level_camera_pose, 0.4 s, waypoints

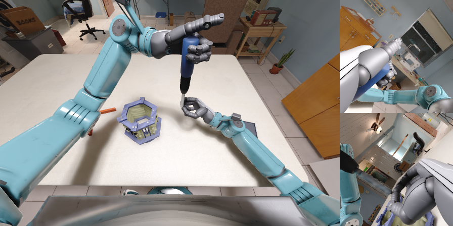R 40 348 266, -95 -20 -24, -24 -2 97, 0, tips 17 41 106, 19 53 107, 7 45 63. L 63 124 209, 41 2 -91, -91 -4 -41, 0, tips 66 -94 80, 22 -44 79, 5 -43 79. Base. Head 0 55. Camera 524, 0 82 57, 100 0 0
R510587316405480476476498597000t500500500i500500500m500500500 L516531302541502409409496459000t500500500i500500500m500500500 B500500500 E500500

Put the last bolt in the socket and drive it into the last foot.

R510587317405480476476498597000t501504498i500497498 L516531302540502408408496460000t498499500i500500495m500499495
